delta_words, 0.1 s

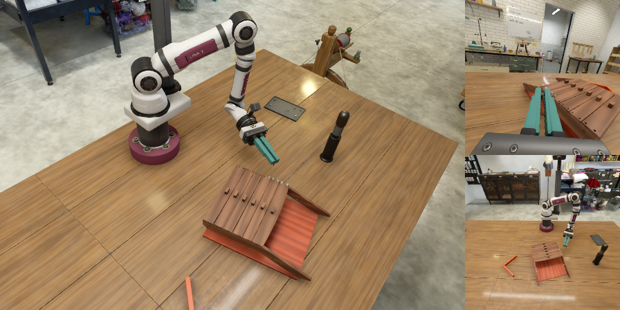R 186 721 685, 50 11 -86, -86 -3 -50, 6. Camera 829, 6 72 69, 100 -8 0

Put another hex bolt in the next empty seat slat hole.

R left 1 near 3 close 6
